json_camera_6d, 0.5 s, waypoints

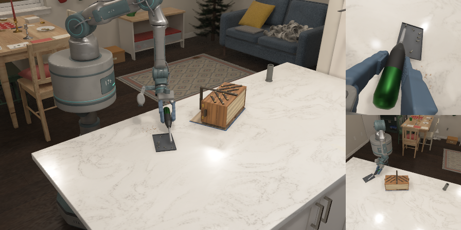R -43 27 1776, 9 97 -24, -99 7 -10, 36. Base. Camera 1674, -1 -88 -47
{"arm": {"position": [-0.043, 0.027, 1.776], "rotation": [0.086, -0.243, -0.966, -0.992, 0.067, -0.105], "gripper": 0.036}, "base": [0.000, 0.000, 0.000]}

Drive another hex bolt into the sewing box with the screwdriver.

{"arm": {"position": [-0.041, 0.039, 1.766], "rotation": [0.085, -0.244, -0.966, -0.992, 0.069, -0.104], "gripper": 0.000}, "base": [0.000, 0.000, 0.000]}
